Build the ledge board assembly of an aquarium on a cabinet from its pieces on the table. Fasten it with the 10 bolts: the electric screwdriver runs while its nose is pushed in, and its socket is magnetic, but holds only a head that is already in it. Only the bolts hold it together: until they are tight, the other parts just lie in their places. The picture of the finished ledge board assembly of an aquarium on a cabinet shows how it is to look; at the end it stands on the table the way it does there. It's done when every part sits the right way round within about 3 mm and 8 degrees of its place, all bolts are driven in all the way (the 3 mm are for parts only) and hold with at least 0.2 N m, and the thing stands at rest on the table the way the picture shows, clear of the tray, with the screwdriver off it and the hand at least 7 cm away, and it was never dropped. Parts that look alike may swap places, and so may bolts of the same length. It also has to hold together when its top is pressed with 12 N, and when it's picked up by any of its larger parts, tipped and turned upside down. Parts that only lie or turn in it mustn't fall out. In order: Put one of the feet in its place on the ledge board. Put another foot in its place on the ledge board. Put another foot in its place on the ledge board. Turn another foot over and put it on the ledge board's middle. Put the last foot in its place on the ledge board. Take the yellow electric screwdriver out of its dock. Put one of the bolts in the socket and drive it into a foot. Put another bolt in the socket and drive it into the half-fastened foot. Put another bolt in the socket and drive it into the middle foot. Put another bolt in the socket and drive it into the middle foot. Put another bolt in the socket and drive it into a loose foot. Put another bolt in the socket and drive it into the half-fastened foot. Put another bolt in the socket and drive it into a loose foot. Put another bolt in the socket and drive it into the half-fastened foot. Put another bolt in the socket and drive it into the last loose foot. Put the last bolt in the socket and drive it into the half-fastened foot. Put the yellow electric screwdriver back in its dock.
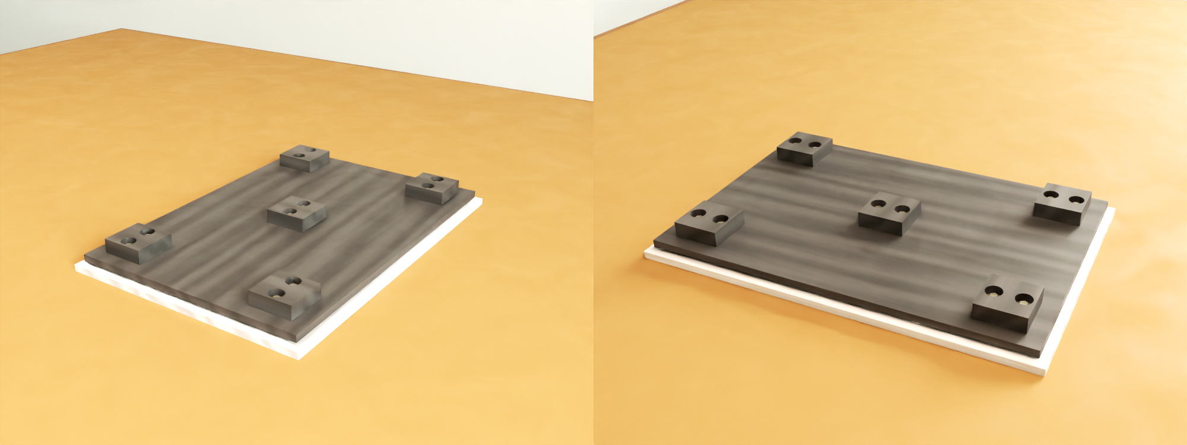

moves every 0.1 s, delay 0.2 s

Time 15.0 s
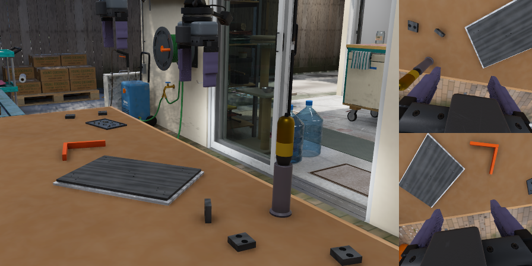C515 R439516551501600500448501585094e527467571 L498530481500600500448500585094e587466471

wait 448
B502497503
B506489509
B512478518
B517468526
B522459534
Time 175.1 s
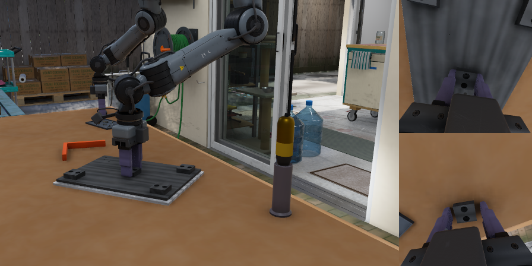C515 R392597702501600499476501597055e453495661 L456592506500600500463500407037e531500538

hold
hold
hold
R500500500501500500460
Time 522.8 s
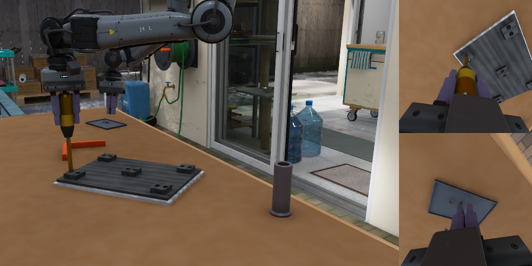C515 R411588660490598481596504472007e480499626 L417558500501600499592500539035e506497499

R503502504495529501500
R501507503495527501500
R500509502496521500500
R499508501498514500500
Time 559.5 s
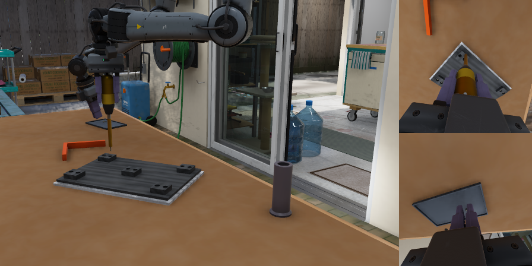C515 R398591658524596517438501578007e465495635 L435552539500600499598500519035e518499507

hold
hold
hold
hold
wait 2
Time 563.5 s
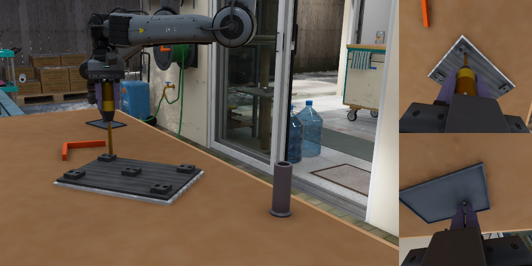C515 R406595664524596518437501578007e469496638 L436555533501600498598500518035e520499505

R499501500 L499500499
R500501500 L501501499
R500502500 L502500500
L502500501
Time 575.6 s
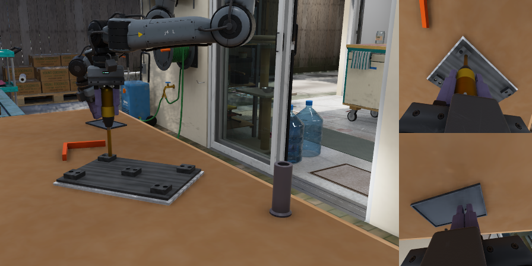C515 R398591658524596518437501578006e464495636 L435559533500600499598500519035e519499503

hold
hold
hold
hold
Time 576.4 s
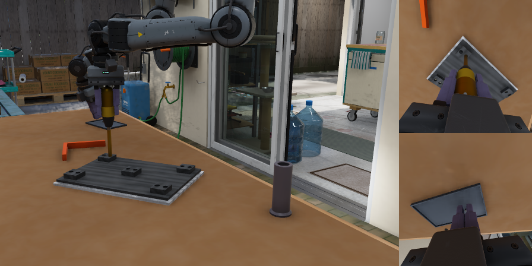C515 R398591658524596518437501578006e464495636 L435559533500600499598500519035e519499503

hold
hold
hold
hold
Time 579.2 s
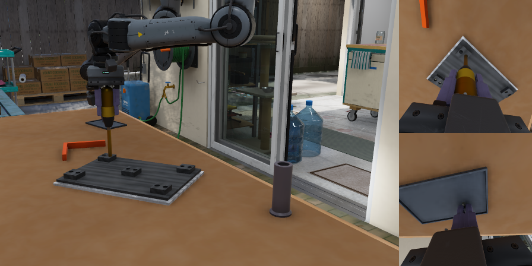C515 R405596664521596520429501570002e470495640 L435559533500600499598500519035e519499503

hold
hold
hold
hold
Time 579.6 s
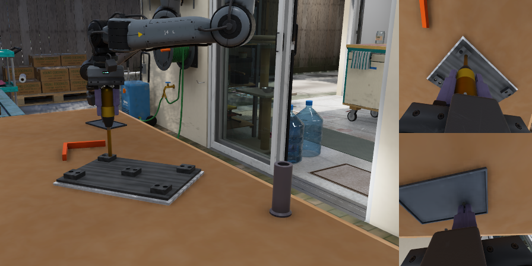C515 R405596664521596520429501570002e470495640 L435559533500600499598500519035e519499503

hold
hold
hold
hold
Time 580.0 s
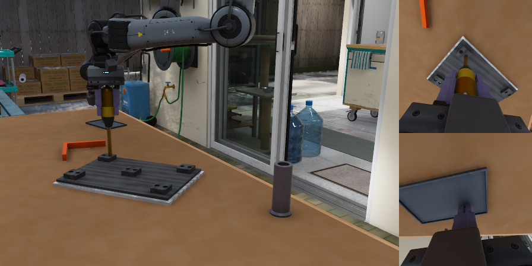C515 R405596664521596520429501570002e470495640 L435559533500600499598500519035e519499503

hold
hold
hold
hold
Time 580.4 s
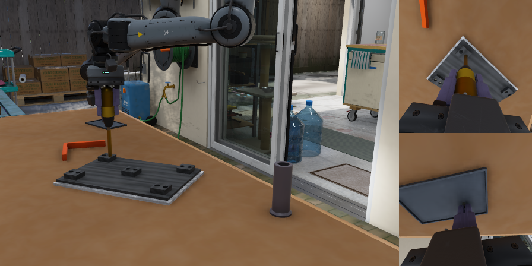C515 R405596664521596520429501570002e470495640 L435559533500600499598500519035e519499503

hold
hold
hold
hold
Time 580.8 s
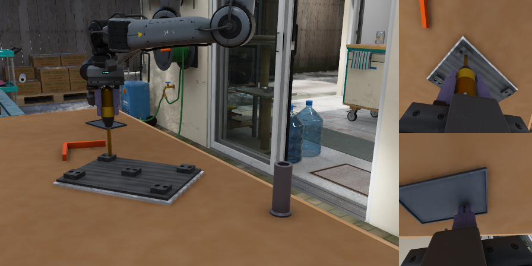C515 R405596664521596520429501570002e470495640 L435559533500600499598500519035e519499503

hold
hold
hold
R502499500
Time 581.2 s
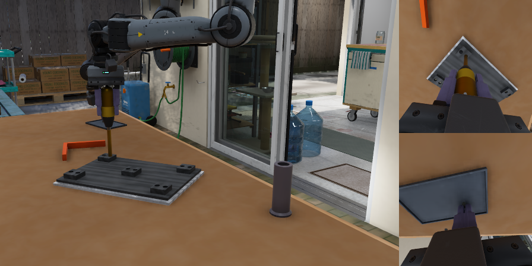C515 R405596664521596520429501570002e470495640 L435559533500600499598500519035e519499503

R502491500
R503480497
R507470492
R514469483
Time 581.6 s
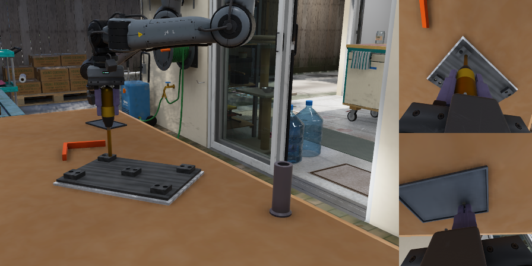C515 R406591664521596520429501570002e473496639 L435559533500600499598500519035e519499503

R520477471
R524487462500500499500
R525494457
R525498456
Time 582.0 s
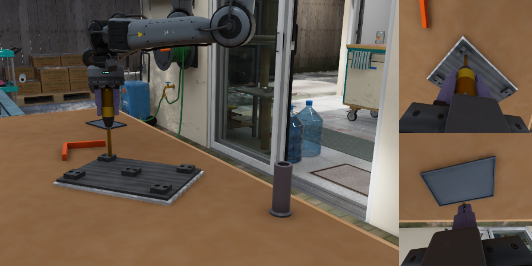C515 R412581654521596520429501570002e487497635 L435559533500600499598500519035e519499503

R526500456
R527500457
R528501458
R528502459498500501500
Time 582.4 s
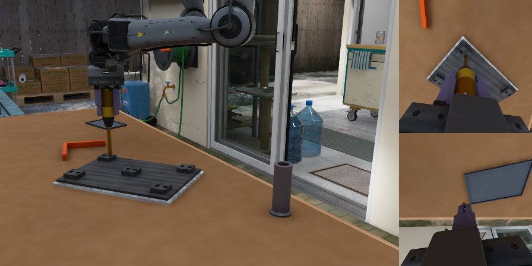C515 R423580634521595521429501570002e498496633 L435559533500600499598500519035e519499503

R527502456496499502500
R527501454495499503500
R528500455493499505500
R528499457491498506500
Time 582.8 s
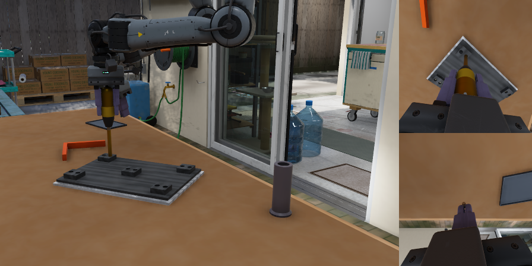C515 R436581612518597517428501569002e506494634 L435559533500600499598500519035e519499503

R526498455489498508500e526490499
R524499453487498509500
R526502452486498509500e521489503
R524503452486497510500
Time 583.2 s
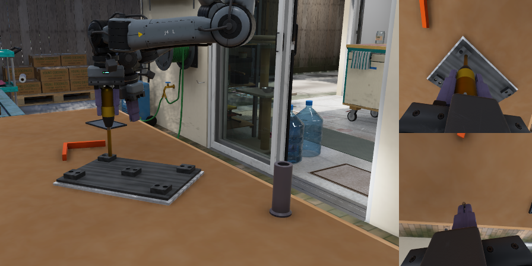C515 R446580594508600504426503567002e517490634 L435559533500600499598500519035e519499503

R519501452485497511500e514492503
R513499450485497511500
R507499448486497511500
R500499448486497512500
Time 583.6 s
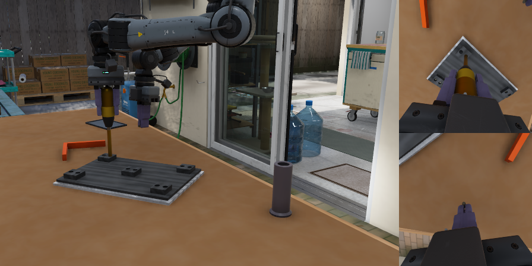C515 R455580572492598482423506563002e522487635 L435559533500600499598500519035e519499503

R496498447486498512500
R494497446486498511500e497506479
R492497446486497511500
R493503451487497511500
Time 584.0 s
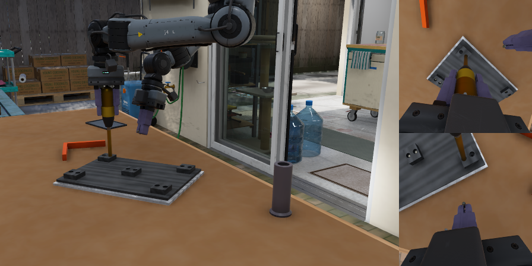C515 R455580548476589462420504559002e521489629 L435559533500600499598500519035e519499503

R495514464487498511500
R497521478489498509500
R499522492494499505500
R500518499
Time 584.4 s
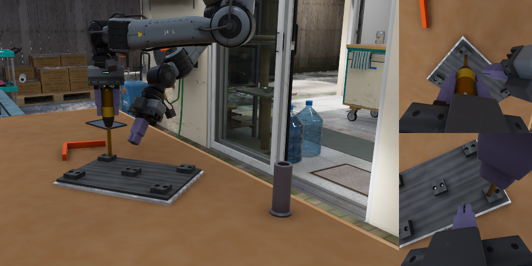C515 R452583529464575444417502556002e515492621 L435559533500600499598500519035e519499503

R500512501
R500508501
R500505500
R500503501
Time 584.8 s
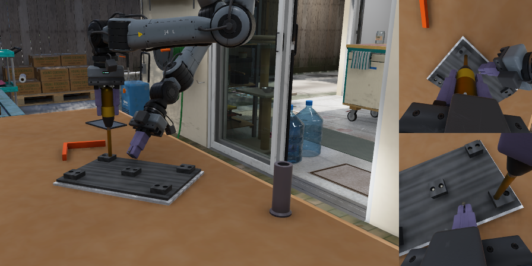C515 R452590528462572442417501555002e512494619 L435559533500600499598500519035e519499503

R501503501
hold
R500501501
R499501501
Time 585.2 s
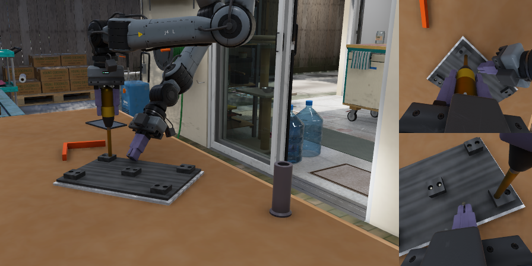C515 R452591528462572442417501555002e512494619 L435559533500600499598500519035e519499503

R500502501
R501502501
hold
hold
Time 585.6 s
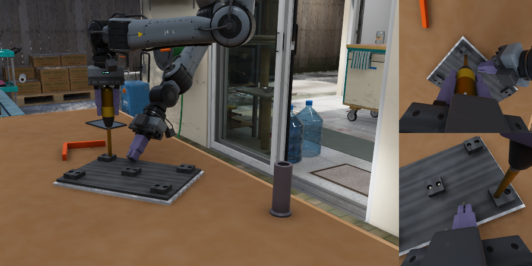C515 R451591528462572442417501555002e511494619 L435559533500600499598500519035e519499503

hold
hold
hold
hold
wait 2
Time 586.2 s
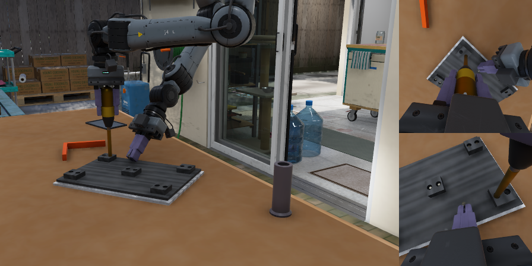C515 R451591528462572442417501555002e511494619 L435559533500600499598500519035e519499503

hold
hold
hold
hold
hold
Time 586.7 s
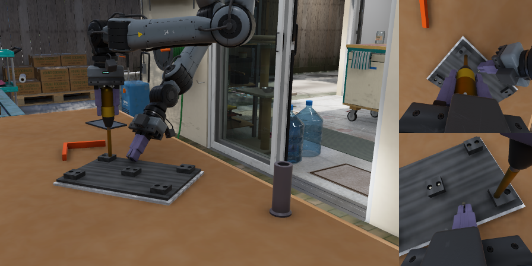C515 R451591528462572442417501555002e511494619 L435559533500600499598500519035e519499503

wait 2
L502504500
L501500501
L500496501
L500494501
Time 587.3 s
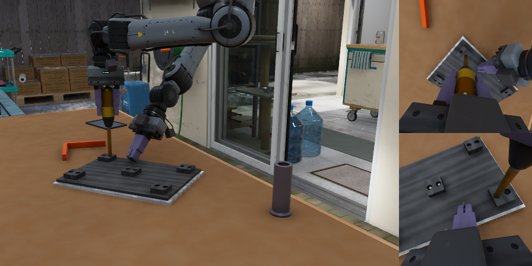C515 R451591528462572442417501555002e511494619 L435559533500600499598500519035e519499503

L500490501
L500482501
R501500501 L500476501
R501494501500500500500 L499465500
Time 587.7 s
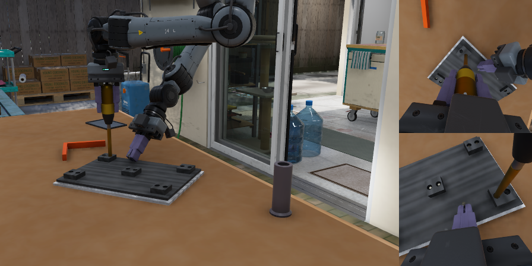C515 R451591528462572442417501555002e511494619 L435554533500600499598500518035e520499505

R501487501498500501500 L502458499500502500500
R501485502494500504500 L508459496500506500500
R502484503491500506500 L516469494500511499500
R503483503489500507500 L524484492500515499500
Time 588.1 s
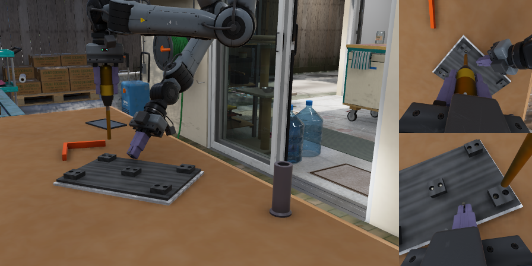C515 R452587528461570440417501555002e514493622 L436540533500600499599500516035e522499513

R502484504488500508500 L528496491499516500500
R503486504488500508500 L530500491499517500500
R502489503490500507500 L529500492500517500500
R500492502493500504500 L527500493500515500500
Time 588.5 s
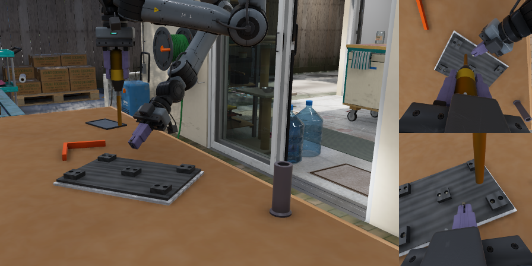C515 R453580530454555430417501555002e516491628 L447534529500600499600500493035e534498516

R500495502496500502500 L522501493500513500500
R500498501498500502500 L516501495500510499500
L510500497500506499500
hold
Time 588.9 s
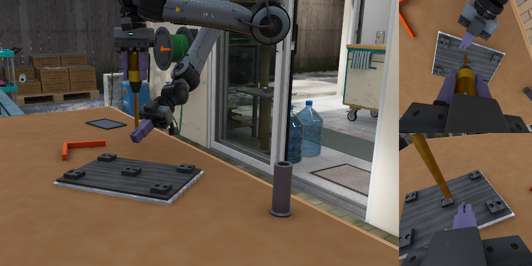C515 R453577531451545425416501555002e515491630 L459534526500600499595500470035e544496517

hold
hold
hold
hold
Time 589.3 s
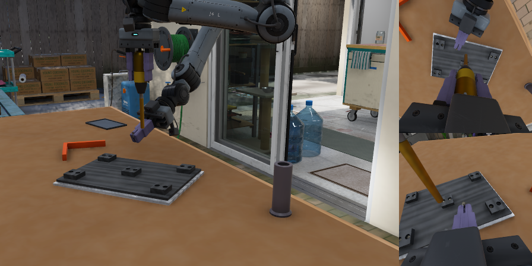C515 R453577531451544425417501555002e515491630 L460534526500600499595499468035e545496517

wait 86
L500499500500501501500
L497500502500504501500
L494501505500508500500
L490502507500511500500
L488503508500513500500
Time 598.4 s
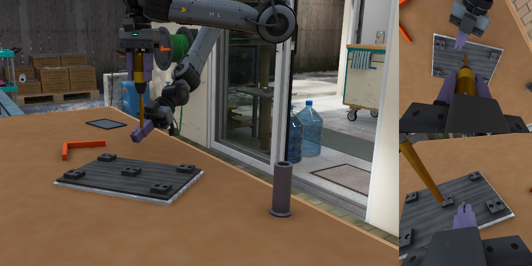C515 R453577531451544425417501555002e515491630 L459535527500600499592500462035e544496517

L488503508500514500500
L488502508500514500500
L492503505500510500500
L496505502
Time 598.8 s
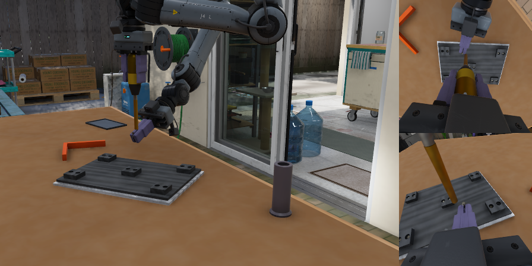C515 R453577531451544425417501555002e515491630 L454536530500600499584500446035e538497518

R500499500 L500505500500501500500
L502503499
L501500500
L500500501
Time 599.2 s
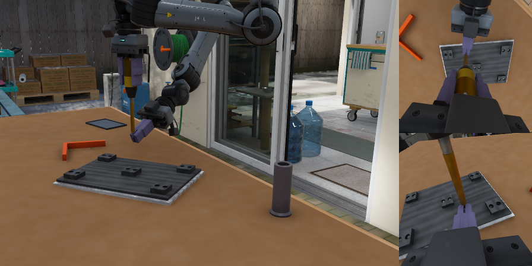C515 R453577531451545425416501555002e515491630 L453539531499600499580500440035e537497517

L499500501
L498500499
hold
L500499498
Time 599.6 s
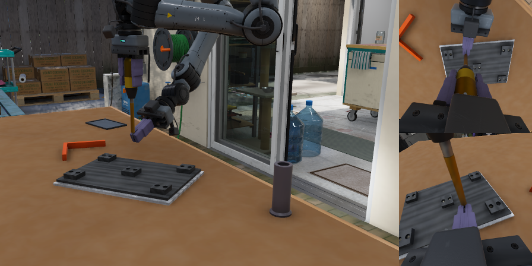C515 R453577531451544425416501555002e515491630 L452539531499600499580500440035e537497517

L501499498500501500500
L502499499499502500500
L502499501499503500500
L502500501
